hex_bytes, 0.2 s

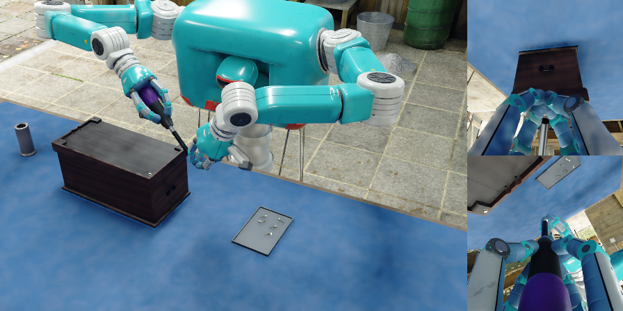R -163 571 1004, 59 59 -55, 61 -77 -18, 22, tips 0 -18 122, 18 0 122, 0 17 123, -18 0 122. L -74 647 925, -41 86 32, 5 37 -93, 0, tips 0 5 124, 7 0 124, 0 -5 124, -6 0 124. Base. Camera 837, 0 56 83, 100 0 0

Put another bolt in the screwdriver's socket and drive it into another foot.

8237F485E7E57E17EEF0C800800800800800800800800800800800800800800800800800800FFF800800800800800800800800800800800800800800800
